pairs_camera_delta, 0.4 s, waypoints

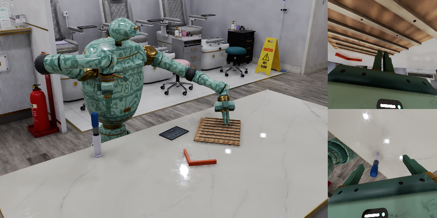R -246 -14 1459, 0 93 38, 12 38 -92, 110. L 357 76 1846, 6 94 -33, 100 -6 1, 6. Base. Camera 816, 0 -93 -38

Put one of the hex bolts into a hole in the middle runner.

R: position x=+0 y=+0 z=+0 rotation rx=-0.2 ry=-0.1 rz=+0.0 | L: position x=+0 y=+13 z=-7 grip=-6
